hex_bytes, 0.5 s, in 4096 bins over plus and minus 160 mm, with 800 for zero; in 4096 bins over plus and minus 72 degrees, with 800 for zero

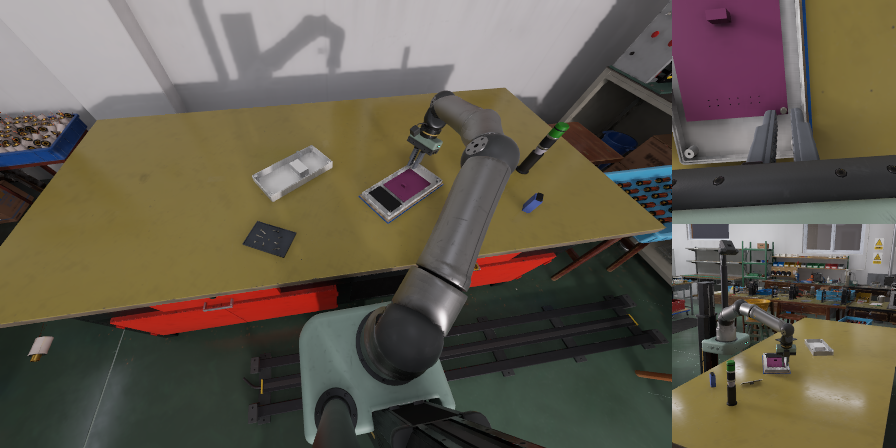R 302 602 684, -19 97 -15, -61 1 80, 13. Base. Camera 643, 0 83 55, 100 0 0

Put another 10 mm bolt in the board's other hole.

85F7FD67F800800800E1B800800800
